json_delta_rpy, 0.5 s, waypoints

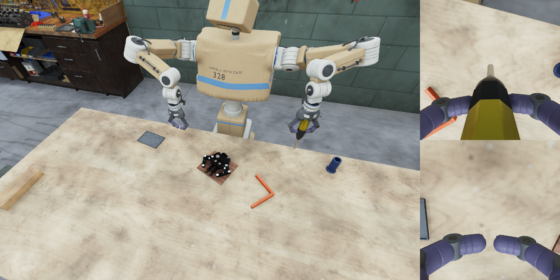R 338 -227 143, 0 0 -100, 17 99 0, 6, tips 0 -12 130, 0 11 131. L 306 378 226, 0 0 -100, -26 97 0, 28, tips 0 23 130, 0 -21 130. Base. Camera 1052 199 916, -64 -23 -73, -29 96 -5

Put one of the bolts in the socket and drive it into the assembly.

{"right": {"position": {"x": 0.0, "y": 0.3, "z": 0.0}, "rotation": {"roll": -0.1, "pitch": 0.0, "yaw": 0.0}, "thumb": {"thumb_x": 0.0, "thumb_y": -0.2, "thumb_z": 0.1}, "index": {"index_x": 0.0, "index_y": 0.3, "index_z": 0.2}}, "left": {"position": {"x": -0.1, "y": 0.2, "z": 0.9}, "rotation": {"roll": -0.1, "pitch": 0.0, "yaw": 0.0}, "grip": 0.11, "thumb": {"thumb_x": 0.0, "thumb_y": -14.9, "thumb_z": -7.3}, "index": {"index_x": 0.0, "index_y": 23.1, "index_z": -13.6}}, "base": {"forward": 2.1, "left": -137.9, "turn_left": 0.0}}
